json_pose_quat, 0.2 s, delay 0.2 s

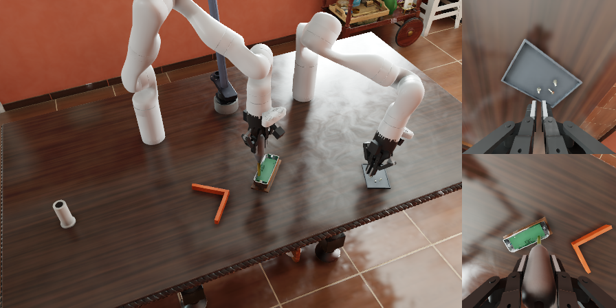R 433 -39 174, 1 0 -100, 39 -92 0, 35. L 577 315 52, 5 -25 -97, 98 21 0, 7. Camera 1359 -447 1132, -68 23 -70, 36 93 -4
{"right": {"position": [0.433, -0.039, 0.174], "rotation": [0.001, -0.980, -0.199, -0.005], "gripper": 0.035}, "left": {"position": [0.577, 0.315, 0.052], "rotation": [0.101, 0.623, 0.771, -0.083], "gripper": 0.007}}

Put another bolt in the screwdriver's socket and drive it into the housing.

{"right": {"position": [0.425, -0.032, 0.173], "rotation": [-0.029, -0.979, -0.201, -0.027], "gripper": 0.026}, "left": {"gripper": 0.009}}
